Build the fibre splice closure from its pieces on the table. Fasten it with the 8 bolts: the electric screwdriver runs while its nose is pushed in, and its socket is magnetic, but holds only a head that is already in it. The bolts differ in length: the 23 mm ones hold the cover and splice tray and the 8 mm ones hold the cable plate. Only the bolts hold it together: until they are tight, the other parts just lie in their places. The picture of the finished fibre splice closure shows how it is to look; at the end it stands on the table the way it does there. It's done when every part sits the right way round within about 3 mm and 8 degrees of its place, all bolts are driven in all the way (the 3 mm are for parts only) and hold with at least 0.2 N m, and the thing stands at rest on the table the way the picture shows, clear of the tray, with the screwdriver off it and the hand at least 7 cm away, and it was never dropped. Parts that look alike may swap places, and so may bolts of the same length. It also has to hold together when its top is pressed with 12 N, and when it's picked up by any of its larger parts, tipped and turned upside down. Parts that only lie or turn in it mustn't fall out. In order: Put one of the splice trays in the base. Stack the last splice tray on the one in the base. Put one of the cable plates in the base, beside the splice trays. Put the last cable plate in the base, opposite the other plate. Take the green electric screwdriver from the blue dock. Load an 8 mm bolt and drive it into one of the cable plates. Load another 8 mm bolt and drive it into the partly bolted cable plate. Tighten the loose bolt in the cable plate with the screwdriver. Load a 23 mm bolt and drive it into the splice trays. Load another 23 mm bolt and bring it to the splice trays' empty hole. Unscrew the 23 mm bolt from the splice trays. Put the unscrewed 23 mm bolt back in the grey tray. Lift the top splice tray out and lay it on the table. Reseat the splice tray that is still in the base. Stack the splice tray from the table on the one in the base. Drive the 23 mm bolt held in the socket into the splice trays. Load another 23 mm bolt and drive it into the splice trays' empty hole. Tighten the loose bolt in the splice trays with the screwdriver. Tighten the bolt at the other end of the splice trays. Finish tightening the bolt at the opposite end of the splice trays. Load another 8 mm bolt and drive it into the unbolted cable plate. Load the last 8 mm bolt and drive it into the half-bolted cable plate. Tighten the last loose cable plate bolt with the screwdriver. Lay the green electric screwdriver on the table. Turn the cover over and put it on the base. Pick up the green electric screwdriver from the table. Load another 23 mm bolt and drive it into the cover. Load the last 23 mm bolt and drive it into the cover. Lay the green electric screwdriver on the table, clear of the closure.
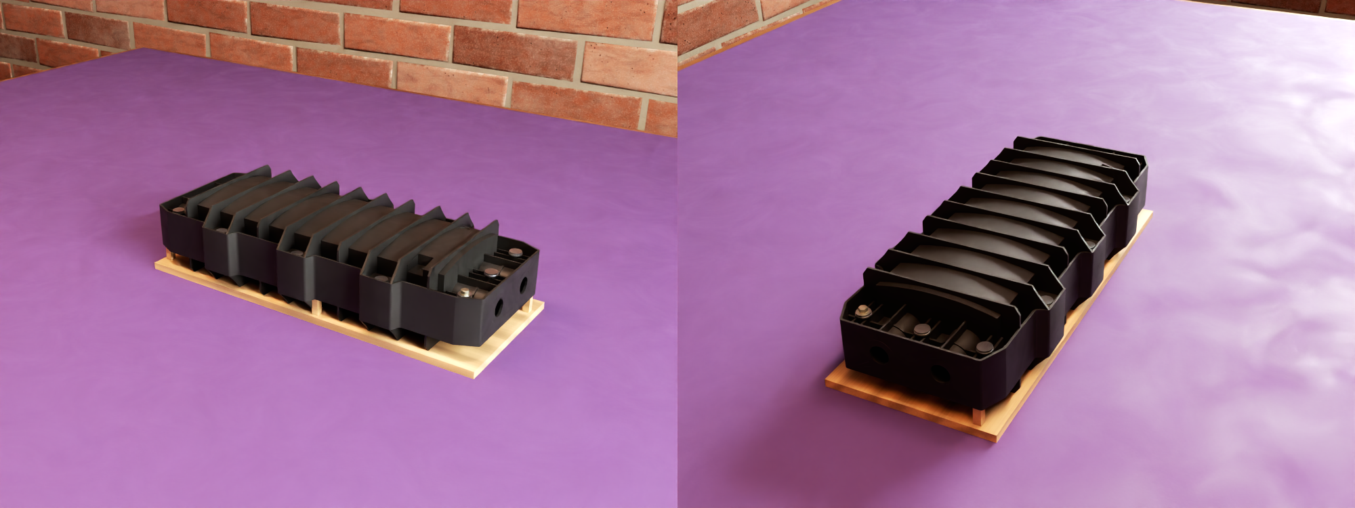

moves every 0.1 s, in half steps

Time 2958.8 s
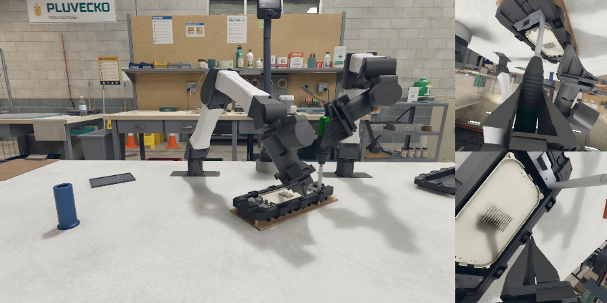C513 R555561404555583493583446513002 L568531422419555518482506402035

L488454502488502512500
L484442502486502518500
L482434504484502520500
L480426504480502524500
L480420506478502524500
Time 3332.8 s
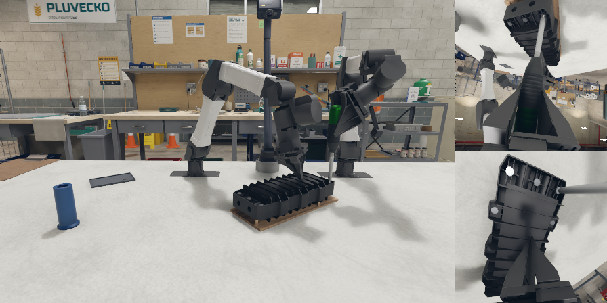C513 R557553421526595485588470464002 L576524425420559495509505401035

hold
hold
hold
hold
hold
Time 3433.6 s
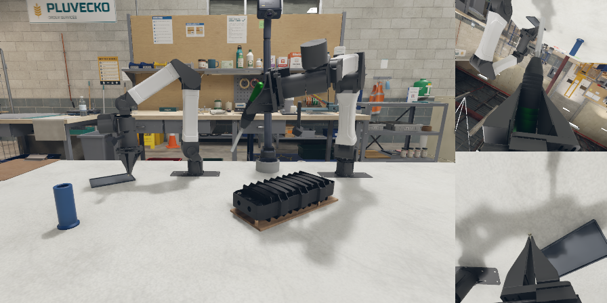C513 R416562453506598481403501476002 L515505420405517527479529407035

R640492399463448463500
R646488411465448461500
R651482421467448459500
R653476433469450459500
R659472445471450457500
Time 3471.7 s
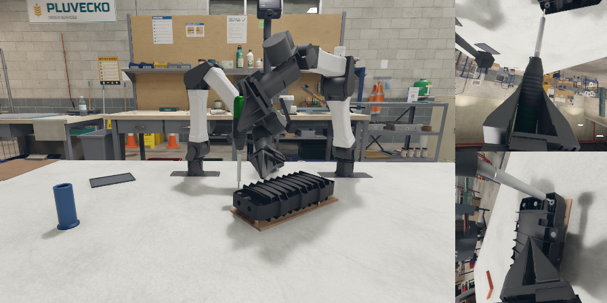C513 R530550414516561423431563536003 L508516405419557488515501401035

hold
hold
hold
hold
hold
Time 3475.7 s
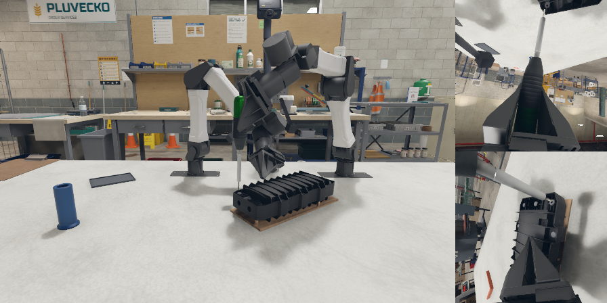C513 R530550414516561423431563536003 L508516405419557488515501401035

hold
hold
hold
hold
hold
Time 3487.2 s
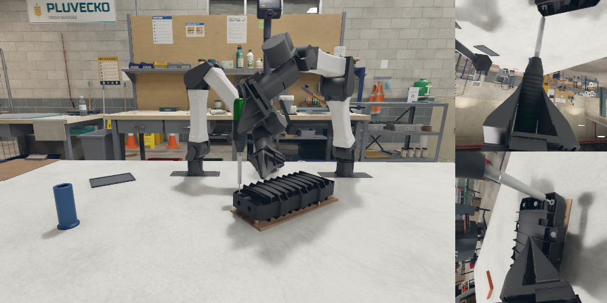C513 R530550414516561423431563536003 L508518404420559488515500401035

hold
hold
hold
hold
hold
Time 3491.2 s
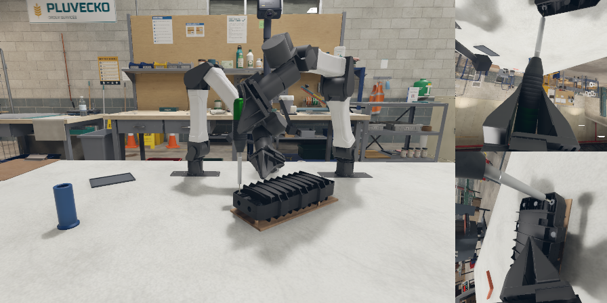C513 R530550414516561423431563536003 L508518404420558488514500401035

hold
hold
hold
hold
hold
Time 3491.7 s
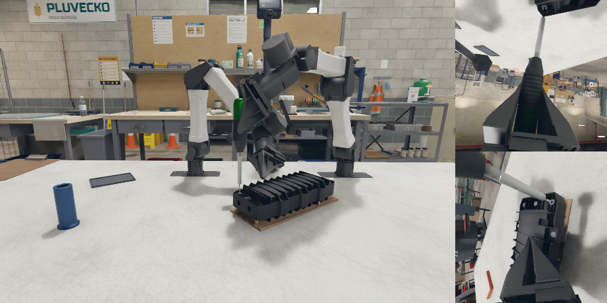C513 R530550414516561423431563536003 L508518404420558488514500401035

hold
hold
hold
hold
hold
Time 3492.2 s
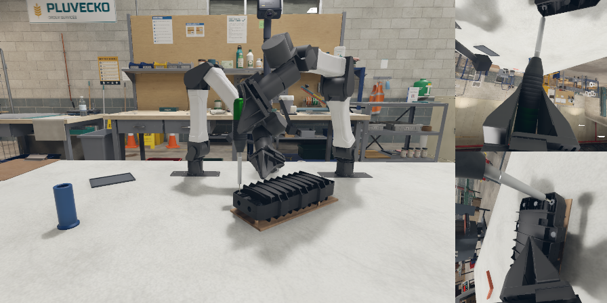C513 R530550414516561423431563536003 L508518404420558488514500401035

hold
hold
hold
hold
hold
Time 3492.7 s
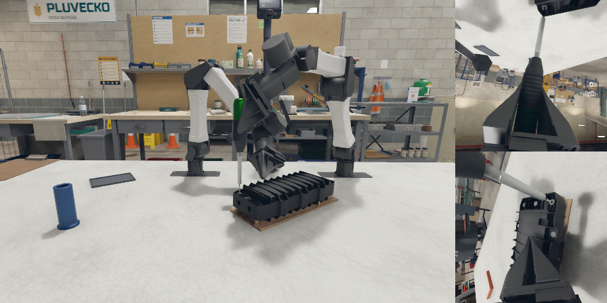C513 R530550414516561423431563536003 L508518404420558488514500401035

hold
hold
hold
hold
hold
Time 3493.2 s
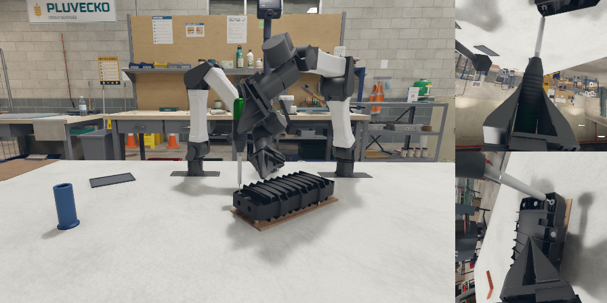C513 R530550414516561423431563536003 L508518404420558488514500401035

hold
hold
hold
hold
hold
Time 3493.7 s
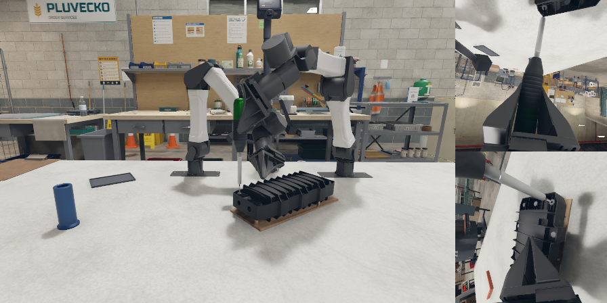C513 R530550414516561423431563536003 L508518404420558488514500401035

hold
hold
hold
hold
hold
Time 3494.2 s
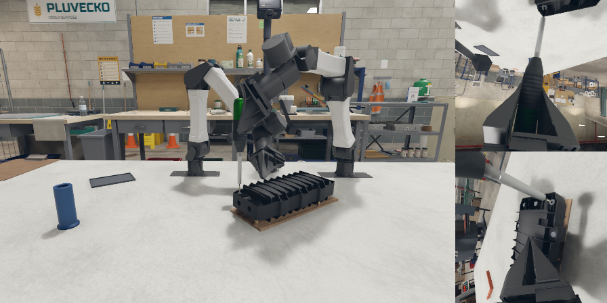C513 R530550414516561423431563536003 L508518404420558488514500401035

hold
hold
hold
hold
hold
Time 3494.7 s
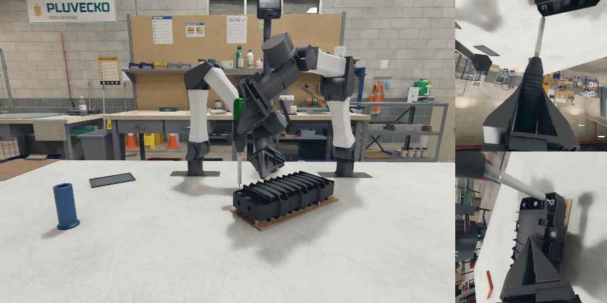C513 R530550414516561423431563536003 L508518404420558488514500401035

hold
hold
hold
hold
hold
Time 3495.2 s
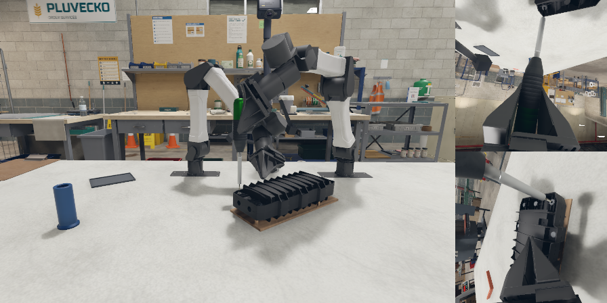C513 R530550414516561423431563536003 L508518404420558488514500401035

hold
hold
hold
hold
hold
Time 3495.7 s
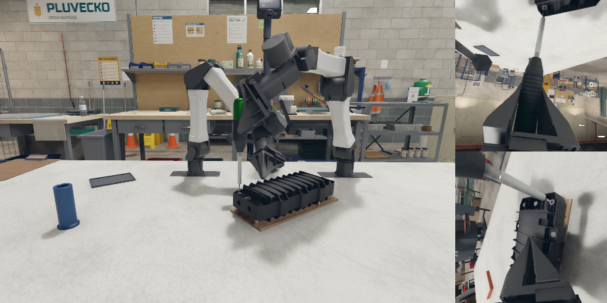C513 R530550414516561423431563536003 L508518404420558488514500401035

hold
hold
hold
hold
hold
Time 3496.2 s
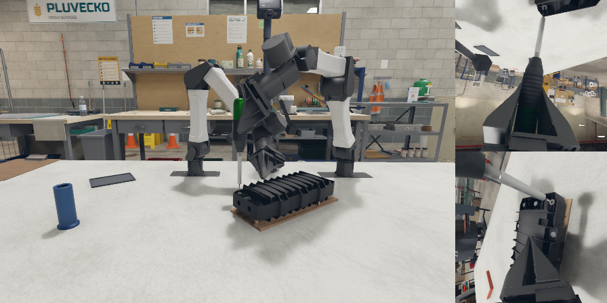C513 R530550414516561423431563536003 L508518404420558488514500401035

hold
hold
hold
hold
hold
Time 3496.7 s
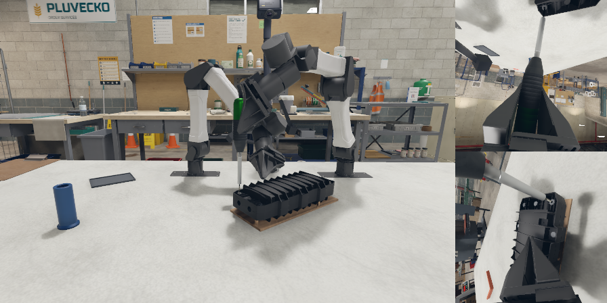C513 R530550414516561423431563536003 L508518404420558488514500401035

hold
hold
hold
hold
hold
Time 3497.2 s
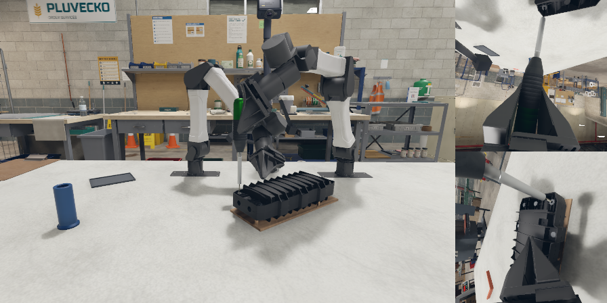C513 R530550414516561423431563536003 L508518404420558488514500401035

hold
hold
hold
hold
hold
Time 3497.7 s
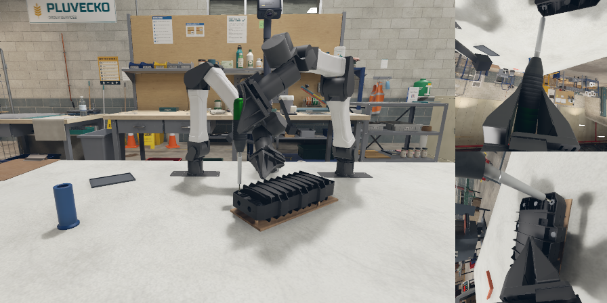C513 R530550414516561423431563536003 L508518404420558488514500401035

hold
hold
hold
hold
L484436494
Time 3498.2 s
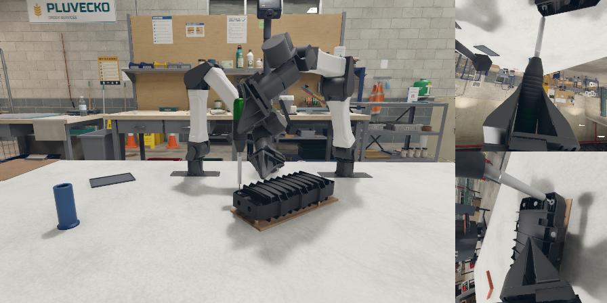C513 R530550414516561423431563536003 L508518404420558488514500401035

L480456492488502516500
L476474488492502514500
L476480486492502512500
L476484486
L478488486494502510500
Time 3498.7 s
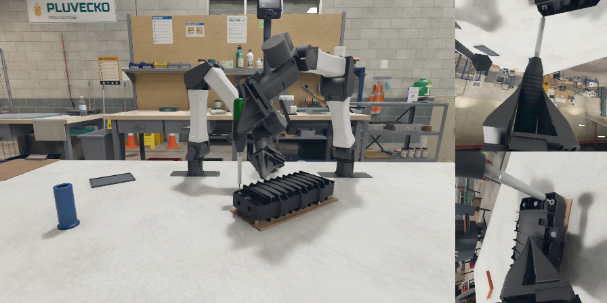C513 R530550414516561423431563536003 L508518404420559488514500401035

L478490486
L478494486496502508500
L480494488496502508500
L480490488
hold
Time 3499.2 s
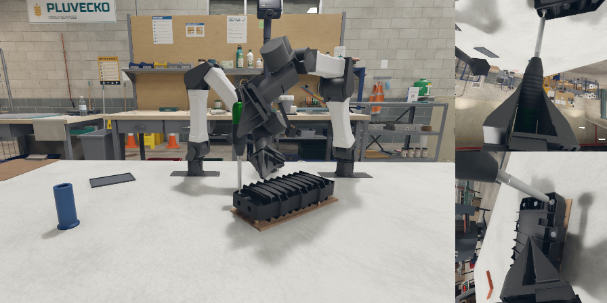C513 R530550414516561423431563536003 L508521404421560489514501401035

hold
hold
hold
hold
hold
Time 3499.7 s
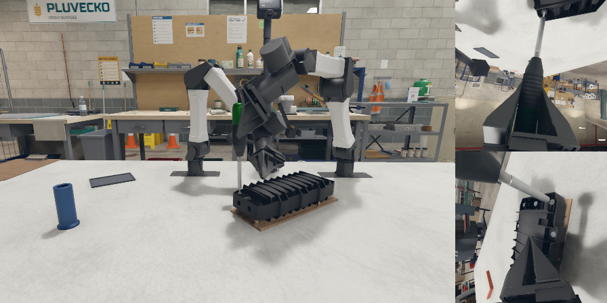C513 R530550414516561423431563536003 L508521404421560489514501401035

hold
hold
hold
hold
hold
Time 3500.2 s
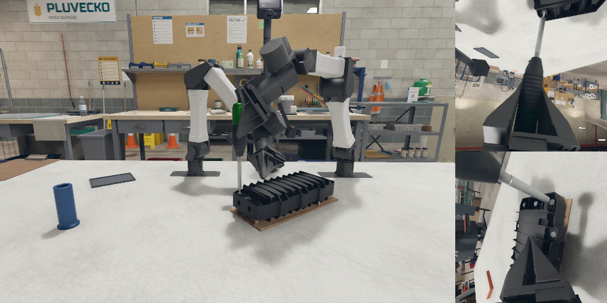C513 R530550414516561423431563536003 L508521404421560489514501401035

hold
hold
hold
hold
hold
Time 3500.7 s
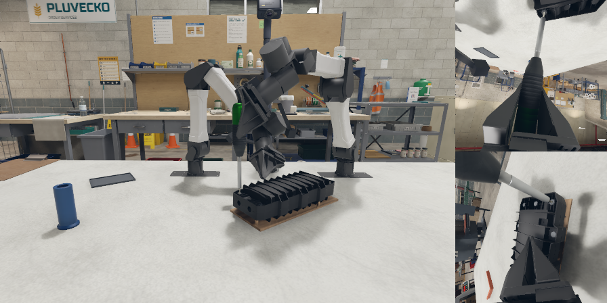C513 R530550414516561423431563536003 L507521404421560489514501401035

hold
hold
hold
hold
hold
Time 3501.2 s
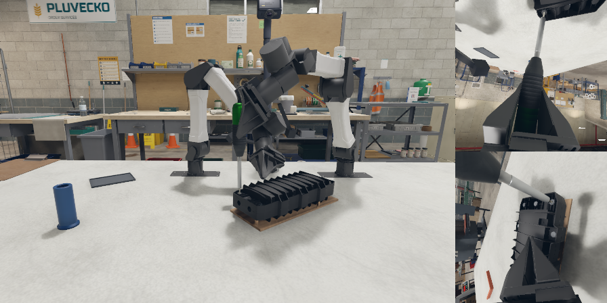C513 R530550414516561423431563536003 L507521404421560489514501401035

hold
hold
hold
hold
hold
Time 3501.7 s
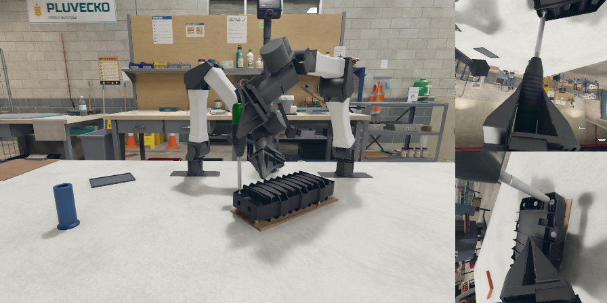C513 R530550414516561423431563536003 L507521404421560489514501401035

hold
hold
hold
hold
hold
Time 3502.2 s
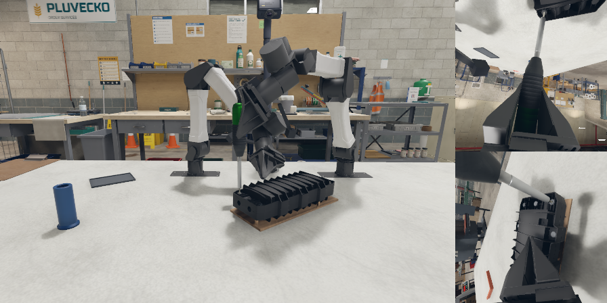C513 R530550414516561423431563536003 L507521404421560489514501401035

hold
hold
hold
hold
hold
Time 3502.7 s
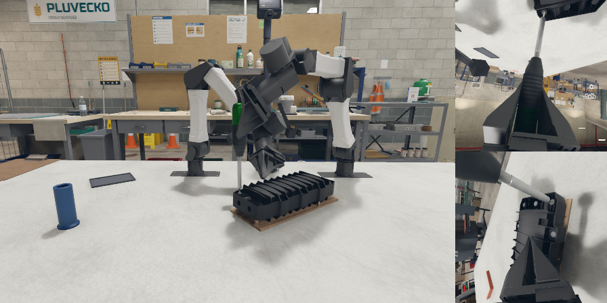C513 R530550414516561423431563536003 L507521404421560489514501401035

hold
hold
hold
hold
hold
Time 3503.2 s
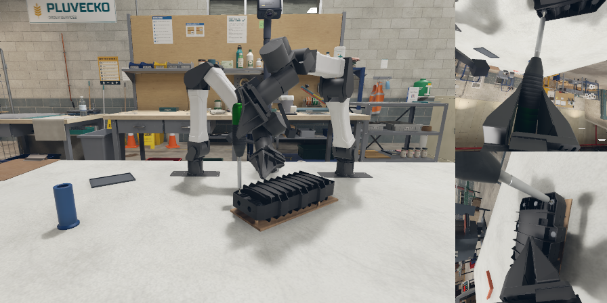C513 R530550414516561423431563536003 L507521404421560489514501401035

hold
hold
hold
hold
hold
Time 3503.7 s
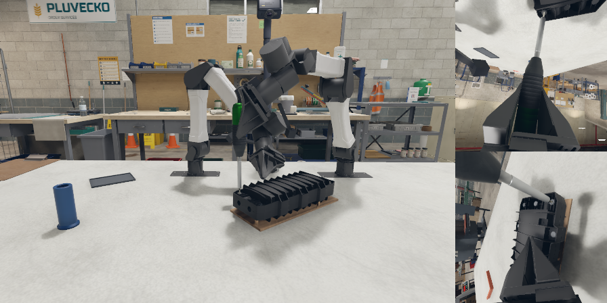C513 R530550414516561423431563536003 L507521404421560489514501401035

hold
hold
hold
hold
hold
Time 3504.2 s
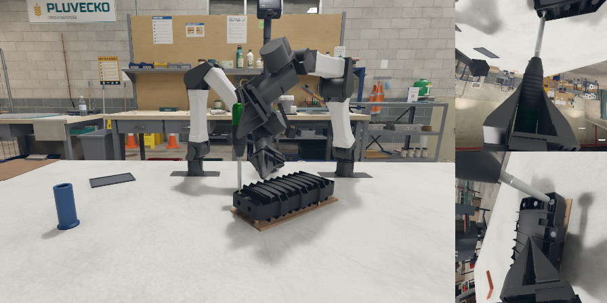C513 R530550414516561423431563536003 L507521404421560489514501401035

hold
hold
hold
hold
hold
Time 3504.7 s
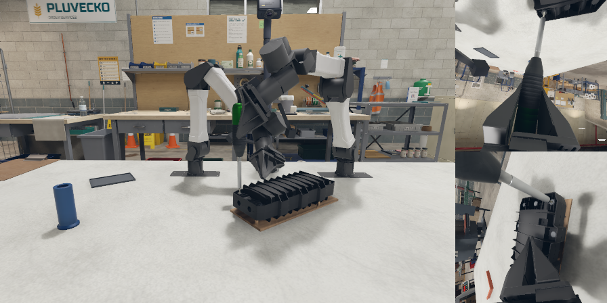C513 R530550414516561423431563536003 L507521404421560489514501401035

hold
hold
hold
hold
hold
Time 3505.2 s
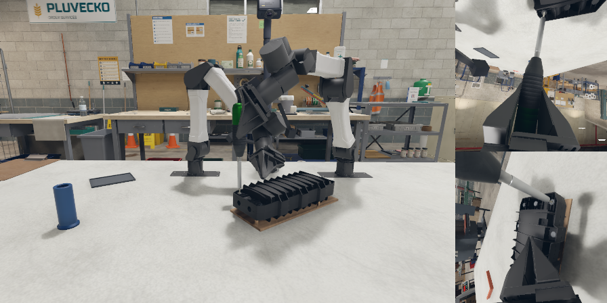C513 R530550414516561423431563536003 L507521404421560489514501401035

hold
hold
hold
hold
hold
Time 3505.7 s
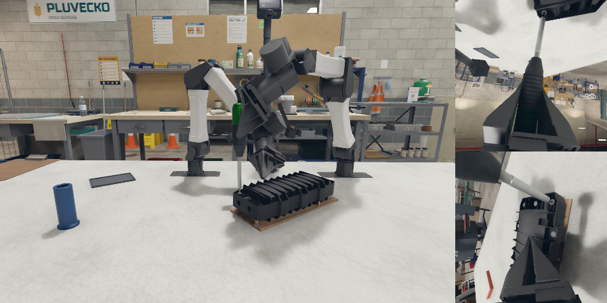C513 R530550414516561423431563536003 L507521404421560489514501401035

hold
hold
hold
hold
hold
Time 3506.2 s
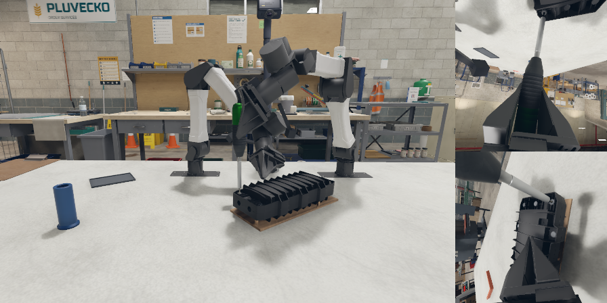C513 R530550414516561423431563536003 L507521404421560489514501401035

hold
hold
hold
hold
hold
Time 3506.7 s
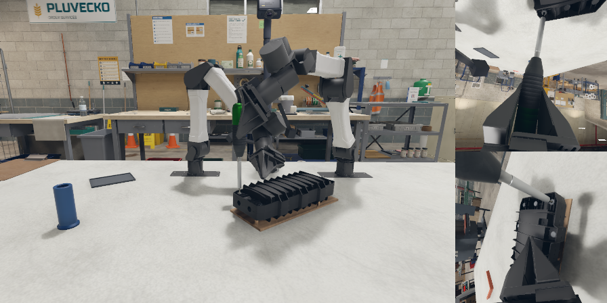C513 R530550414516561423431563536003 L507521404421560489514501401035

hold
hold
hold
hold
hold
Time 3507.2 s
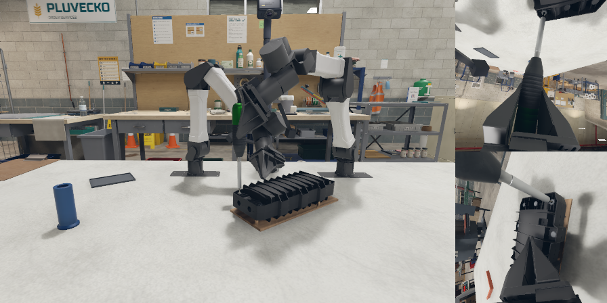C513 R530550414516561423431563536003 L507521404421560489514501401035

hold
hold
hold
hold
R477572528
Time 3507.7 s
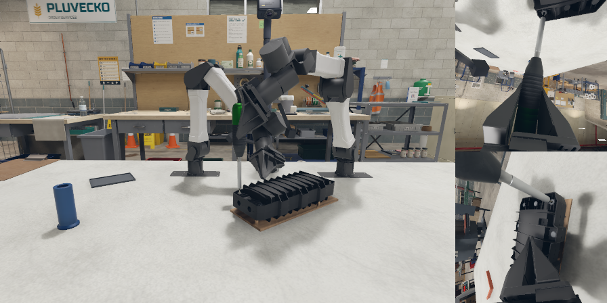C513 R530550414516561423431563536003 L507521404421560489514501401035

hold
hold
hold
hold
hold
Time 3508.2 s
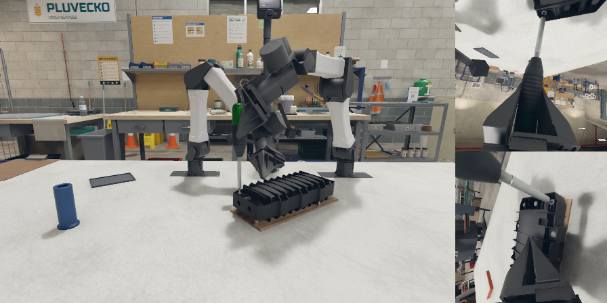C513 R530550414516561423431563536003 L507521404421560489514501401035

hold
hold
hold
hold
hold
